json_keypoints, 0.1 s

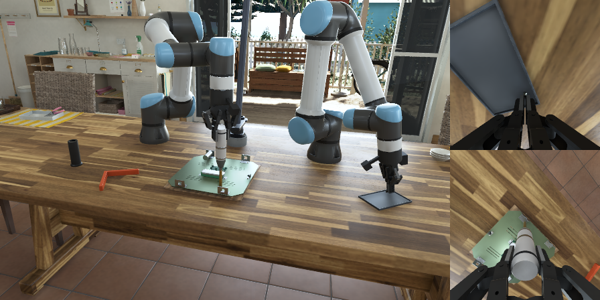R 524 66 991, 1 -1 -100, 68 -73 1, 35. L 345 645 791, -5 20 -98, -96 -28 -1, 2. Camera 1522 347 1338, -90 -24 -37, -26 96 1
{"right": {"points": [523.7, 66.9, 1111.0, 505.6, 85.9, 990.7, 543.0, 45.8, 991.3]}, "left": {"points": [351.3, 620.9, 908.7, 334.6, 642.1, 791.3, 355.5, 648.1, 791.4]}}

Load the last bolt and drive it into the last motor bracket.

{"right": {"points": [523.3, 66.4, 1109.5, 509.5, 81.5, 989.3, 538.7, 50.0, 989.7]}, "left": {"points": [351.3, 620.9, 914.7, 335.5, 642.3, 797.3, 354.7, 647.9, 797.4]}}
